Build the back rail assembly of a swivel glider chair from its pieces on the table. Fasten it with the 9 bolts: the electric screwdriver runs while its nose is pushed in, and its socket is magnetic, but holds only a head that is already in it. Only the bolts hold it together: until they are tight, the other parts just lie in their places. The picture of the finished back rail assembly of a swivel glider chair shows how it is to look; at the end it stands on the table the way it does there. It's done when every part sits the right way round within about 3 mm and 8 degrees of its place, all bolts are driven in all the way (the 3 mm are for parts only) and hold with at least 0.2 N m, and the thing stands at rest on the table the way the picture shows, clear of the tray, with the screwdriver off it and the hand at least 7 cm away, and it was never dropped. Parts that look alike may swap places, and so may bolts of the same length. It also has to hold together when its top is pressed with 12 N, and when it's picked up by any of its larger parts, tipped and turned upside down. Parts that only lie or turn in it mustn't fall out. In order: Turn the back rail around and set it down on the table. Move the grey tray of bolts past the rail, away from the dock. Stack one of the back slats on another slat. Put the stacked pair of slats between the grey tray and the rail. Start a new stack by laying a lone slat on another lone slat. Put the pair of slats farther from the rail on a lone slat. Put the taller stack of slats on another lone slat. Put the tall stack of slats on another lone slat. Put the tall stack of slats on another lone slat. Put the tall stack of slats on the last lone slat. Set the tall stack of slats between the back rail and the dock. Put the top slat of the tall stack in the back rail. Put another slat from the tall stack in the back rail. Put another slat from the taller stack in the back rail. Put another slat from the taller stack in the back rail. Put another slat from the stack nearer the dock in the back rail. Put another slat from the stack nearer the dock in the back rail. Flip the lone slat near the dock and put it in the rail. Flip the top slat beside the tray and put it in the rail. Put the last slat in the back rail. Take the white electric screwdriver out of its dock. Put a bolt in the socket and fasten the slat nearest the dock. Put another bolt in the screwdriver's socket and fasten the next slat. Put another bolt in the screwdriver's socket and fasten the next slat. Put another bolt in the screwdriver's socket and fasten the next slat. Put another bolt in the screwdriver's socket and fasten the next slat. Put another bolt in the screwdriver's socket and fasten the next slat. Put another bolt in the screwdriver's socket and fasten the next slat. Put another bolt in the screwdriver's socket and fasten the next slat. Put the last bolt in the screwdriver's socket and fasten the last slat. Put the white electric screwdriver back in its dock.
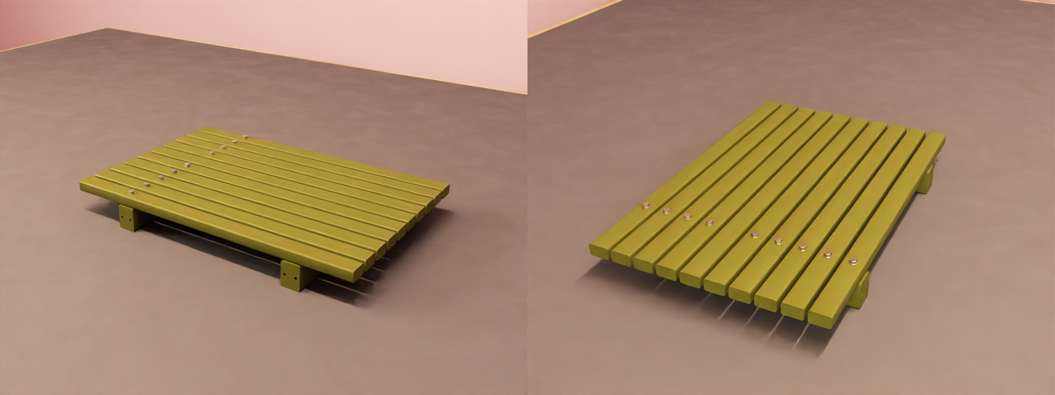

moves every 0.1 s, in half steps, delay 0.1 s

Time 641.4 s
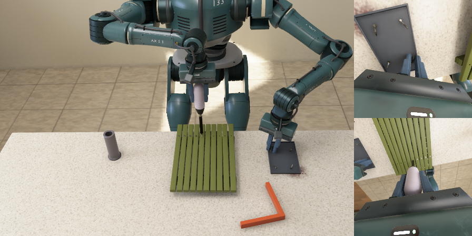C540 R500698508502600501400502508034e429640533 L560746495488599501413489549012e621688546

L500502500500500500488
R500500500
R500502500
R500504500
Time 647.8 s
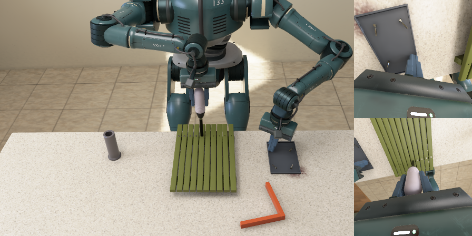C540 R500703508502600501400502508034e430642532 L560746495488599501413489549000e621688546

R500512500
hold
hold
R498510500
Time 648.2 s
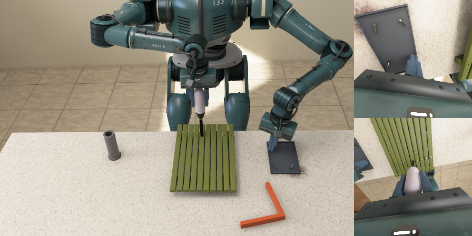C540 R500703508502600501400502508034e430642532 L560746495488599501413489549000e621688546

hold
hold
hold
hold
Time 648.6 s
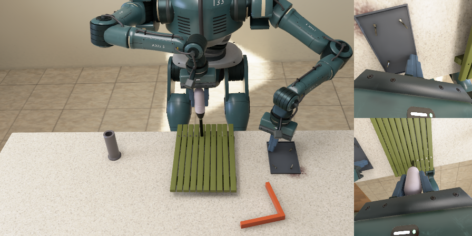C540 R500703508502600501400502507034e429642532 L560746495488599501413489549000e621688546

hold
hold
hold
hold
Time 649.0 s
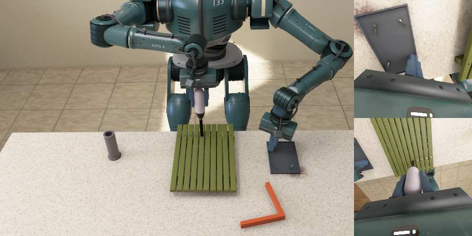C540 R500703508502600501400502508034e429642532 L560746495488599501413489549000e621688546

hold
hold
hold
hold
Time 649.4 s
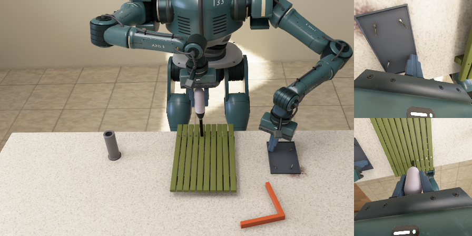C540 R500703508502600501400502508034e429642532 L560746495488599501413489549000e621688546

hold
R500508500
R500496500
R502482500
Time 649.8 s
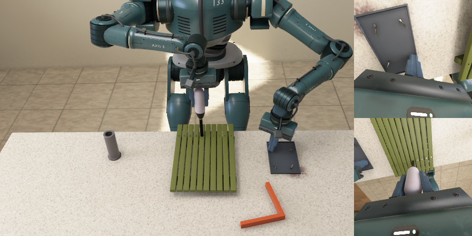C540 R500703508502600501400502508034e429642532 L560746495488599501413489549000e621688546

R500462500
R498440500
R488440496
R480452492
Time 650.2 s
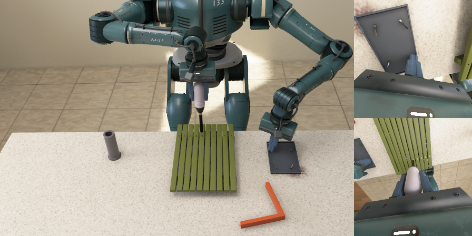C540 R500697508502600501400502508034e429639533 L560746495488599501413489549000e621688546

R476470492e484482510
R480488494
R488496496
hold
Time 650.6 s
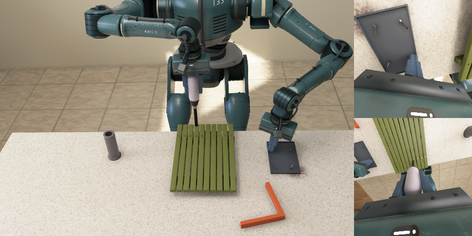C540 R496688507502600501400502508034e426636535 L560746495488599501413489549000e620687546

hold
hold
hold
hold
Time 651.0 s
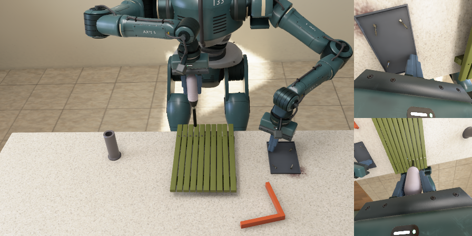C540 R495688506502600501400502508034e426636535 L560746495488599501413489549000e620687546

hold
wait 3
L500486500500502500500
L502468498500506500500
L504462496496522500500
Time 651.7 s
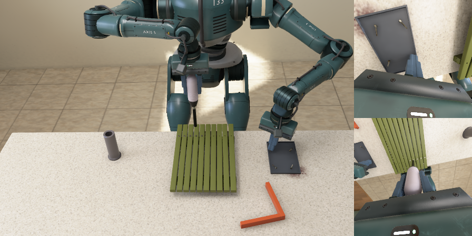C540 R495688506502600501400502508034e426636535 L560744495488599501414489550000e621687546

L506468492494540500514
L510478490494554498506
L512488488492562498507
L512492486492566498500
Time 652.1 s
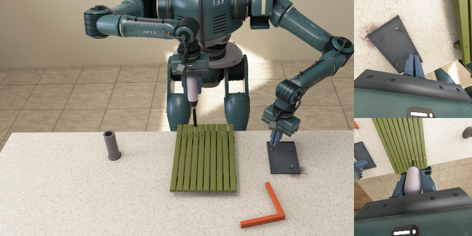C540 R495688506502600501400502508034e426636535 L562737493489599501435492576002e621684545

L514494486492568498500
L512494486492568498500
L510492486492568498504
L510492486494568496500
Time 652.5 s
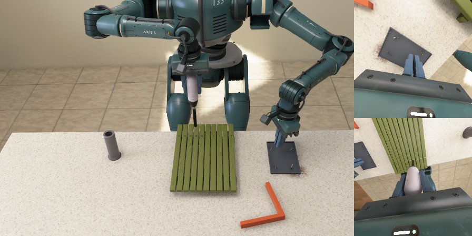C540 R495688506502600501400502508034e426636535 L566736489490600500481498598006e621682544

L510494486494568496500
L510494486494566498500
L510494486494568498503
L510492486494570498500
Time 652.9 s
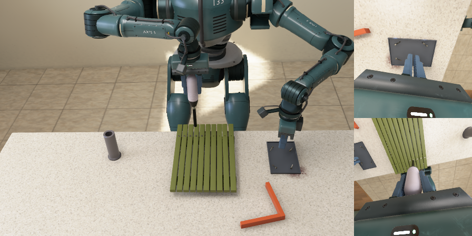C540 R495688506502600501400502508034e426636535 L568735486492600500526502597006e620681542

L510492486494568498500
L510494486496566498500
L510494486496568496500
L510494486496568496500
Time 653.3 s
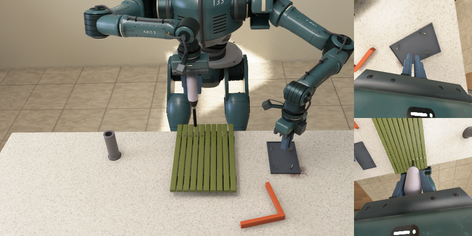C540 R495688506502600501400502508034e426636535 L570733482494600500575505566008e619679540

L510494488496568498503e500486492
L512494486498570498500
L512494486498568498500
L510494488498566498500
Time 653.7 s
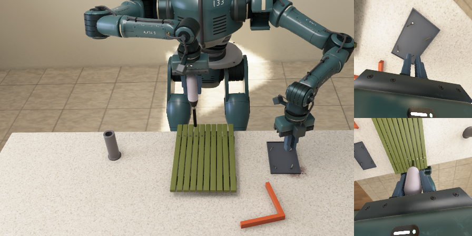C540 R495689506502600501400502508034e426636535 L572732478496600500597504525011e619677539

L512494488498568496500
L510502486498564498500
L508514488498552498500
L506524492500534498500
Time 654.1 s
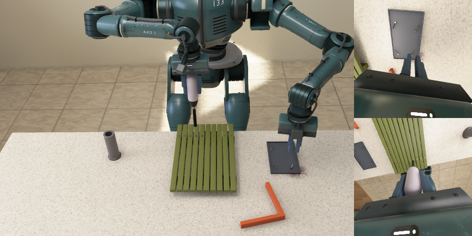C540 R495688506502600501400502508034e426636535 L573731475498600501597502475011e618676537

L502530496500516500500
L500522498500506500500
hold
hold
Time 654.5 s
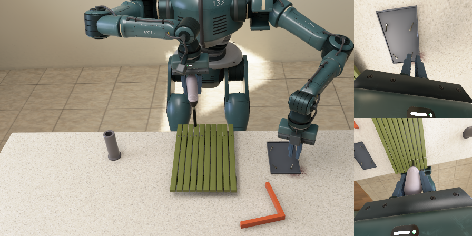C540 R495688506502600501400502508034e426636535 L574736474499600501591502459011e617678537

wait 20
L500502500
L500510500
L498520498500502500500
L496532494
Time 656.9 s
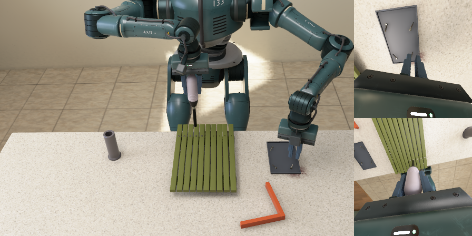C540 R495688506502600501400502508034e426636535 L574737474499600501591502459011e617678537

L496540494500502500500
L498532496498502500500
L500520500
L500512500
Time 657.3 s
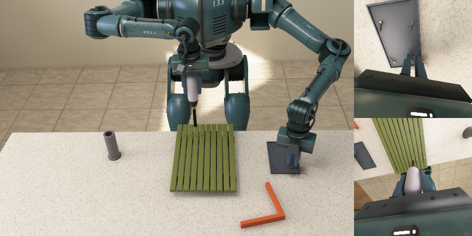C540 R495688506502600501400502508034e426636535 L573744473499600501591502458011e615681536

L500506500
L500504500
hold
L500504502
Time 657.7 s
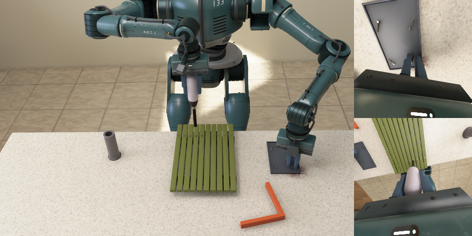C540 R495688506502600501400502508034e426636535 L573746473499600500591501458011e615682537

L500504502
L502502500
L502502500
hold
hold
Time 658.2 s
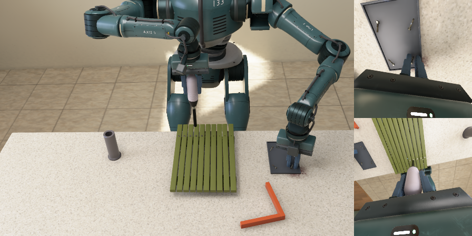C540 R495688506502600501400502508034e426636535 L573747473498600500591501458011e615682537

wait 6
L502502500500500500489
hold
hold
hold
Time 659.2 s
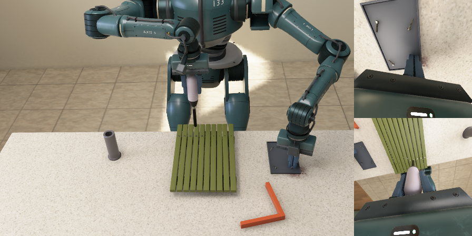C540 R495688506502600501400502508034e426636535 L573747473498600500591501458002e615682537

hold
hold
L498500500
L498496500
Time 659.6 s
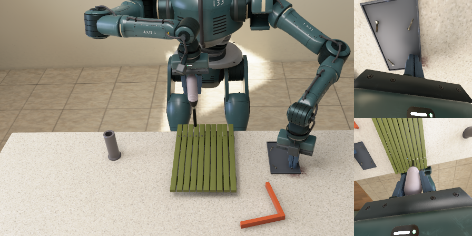C540 R495688506502600501400502508034e426636535 L573747473499600500591501458001e615682537

L498484500
L500462500
L500452500e506474496
L500456498
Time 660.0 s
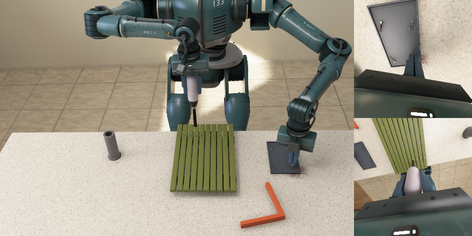C540 R495688506502600501400502508034e426636535 L573741473498600500591501458002e615680537

L500468498
L500486500
hold
hold
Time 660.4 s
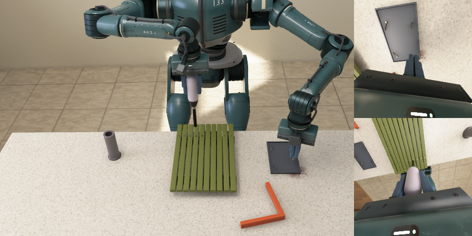C540 R495688506502600501400502508034e426636535 L573736473498600500591501458002e616677536

L500500500
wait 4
L498498502500498500500
L496496504502488504500
L494496506502476508500
L492498508502458512500
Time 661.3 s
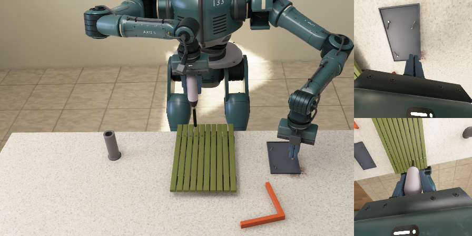C540 R495688506502600501400502508034e426636535 L573736473497600501592503461002e616677536

L488498512504444516500
L488500514508438518500
L486500514512436518500
L486500514514438516500
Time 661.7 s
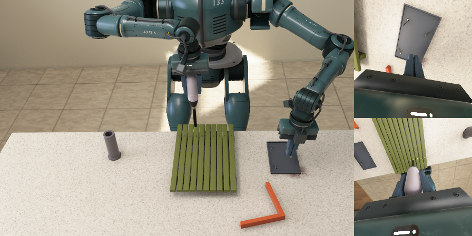C540 R495688506502600501400502508034e426636535 L571735476484599501599516506002e619679539

L486500512514438516500
L486500512516438516500
L486500512518438518500
L486500512522440516500e512500514
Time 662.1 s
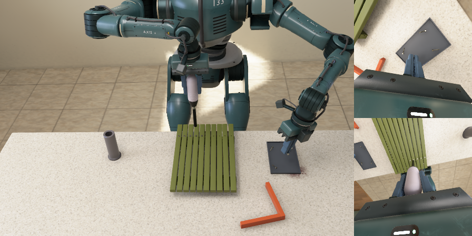C540 R495688506502600501400502508034e426636535 L568735479473596502585523547002e621681543

L486500512524440516500
L488498512524440516500
L488498514528442516500
L488498514530444516500
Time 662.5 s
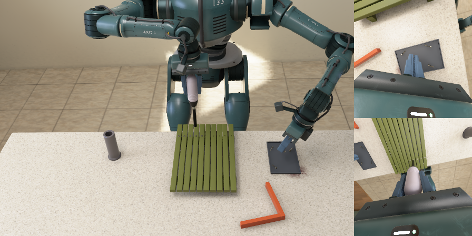C540 R495688506502600501400502508034e426636535 L566736482460591502550521584002e624681546

L486498512532444514500
L486498514534444514500
L486498514534446516500
L488498512536448516500
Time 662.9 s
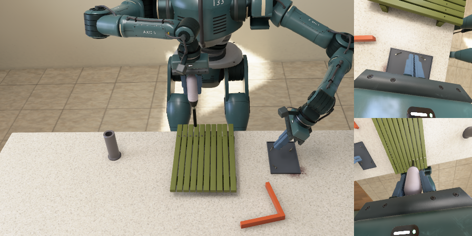C540 R495688506502600501400502508034e426636535 L562735486446584503503498600002e625683549

L488498512540448515500
L488498512542450515500e510496510
L486498516542452515500
L486498514544452515500
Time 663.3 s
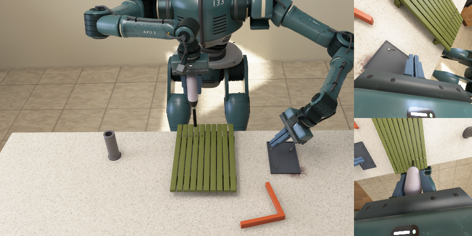C540 R495689506502600501400502508034e426636535 L559735489435576504467467588002e627683552

L488498514546454515500
L488498512548456515500
L488496512550458515500
L490496512550460515500
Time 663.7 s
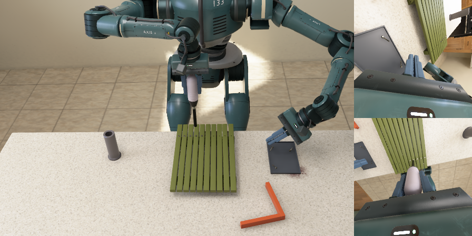C540 R495688506502600501400502508034e426636535 L556734493426567506447436555002e629684554

L490496512550462515500
L488498512554462515500
L488496512554464513500
L488496512556466513500
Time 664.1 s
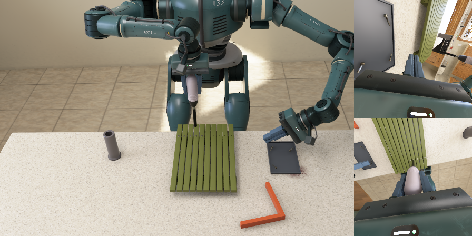C540 R495688506502600501400502508034e426636535 L553733495418557507445418515002e629685556

L488496512556468513500e502498504
L488498514558472515500
L490498514558474515500
L488498514560476513500
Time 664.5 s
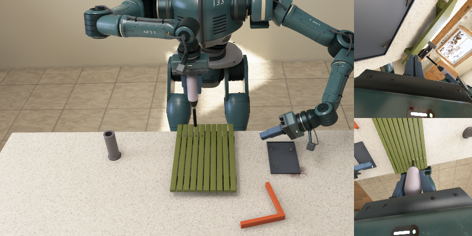C540 R495688506502600501400502508034e426636535 L550731498410543508458419460002e630686557

L488496512562476513500
L490496514560478513500
L490496514562480513500e498518510
L490496514562484513500e494530514
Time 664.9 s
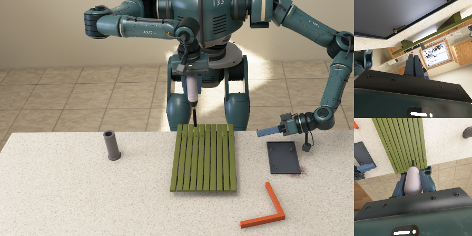C540 R495688506502600501400502508034e426636535 L547730500405529509476445420002e630687559

L490496514562486513500e490536518
L488496510560488513500e486538518
L482498510554490511500e484540516
L468502510538494509500e482538510
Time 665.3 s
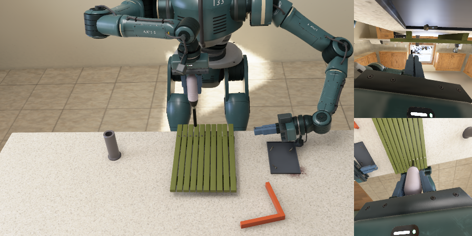C540 R495688506502600501400502508034e426636535 L545729502402517509487480403002e627695562

L460504507522498504500
L464502504e484520498
L474500502
L486500502500498500500
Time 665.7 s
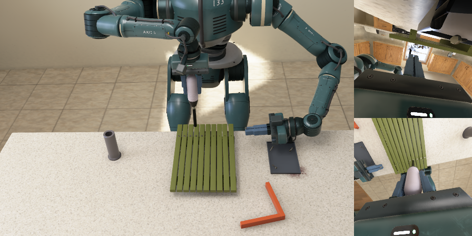C540 R495688506502600501400502508034e426636535 L538730503401511510490500400002e624701563

hold
hold
hold
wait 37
R506496500
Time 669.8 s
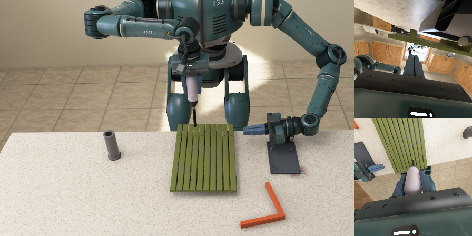C540 R495688506502600501400502508034e426636535 L536730503401511509491500400002e623702563

R524496498
R550492497
R576490495
R594488493e590488483
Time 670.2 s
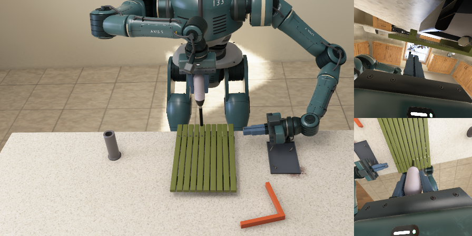C540 R500688506502600501400502508034e431636533 L536730503401511509491500400002e623702563

R600490489
R598492489498500500500
R590494491
R568494493
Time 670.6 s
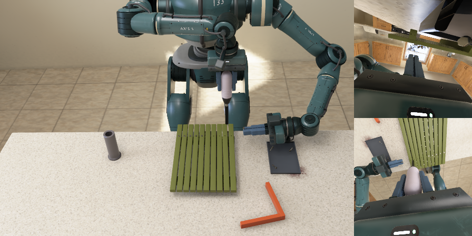C540 R522686504502600501400502508034e452635530 L536730503401511509491500400002e623702563

R540496497
R516500500
R502502500
hold
